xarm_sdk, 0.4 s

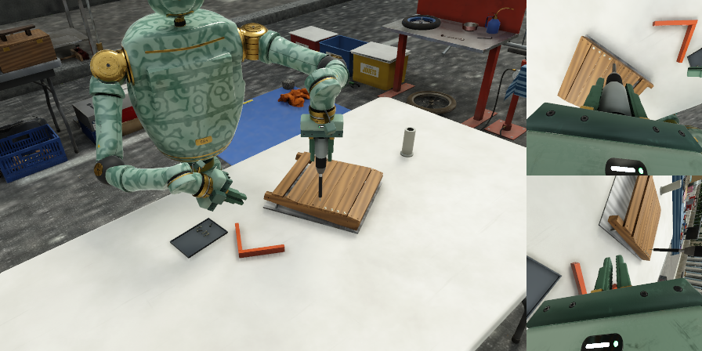R 485 9 107, -1 79 -62, 6 62 78, 9. L 571 229 237, 0 0 -100, -50 -87 0, 36. Base. Camera 1468 -292 893, -77 30 -57, 40 92 -6
right.set_servo_cartesian([485.2, 8.8, 107.3, 128.3, -2.7, 178.2])
right.set_gripper_position(67)
left.set_servo_cartesian([571.3, 229.1, 237.2, 179.9, 0.1, -30.0])
left.set_gripper_position(280)
base.move(0.0, 0.0, 0.0)

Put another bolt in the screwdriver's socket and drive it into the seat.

right.set_servo_cartesian([466.7, -13.7, 90.5, 149.2, 20.8, 211.9])
right.set_gripper_position(72)
left.set_servo_cartesian([570.9, 228.4, 238.6, 179.9, 0.1, -30.0])
left.set_gripper_position(203)
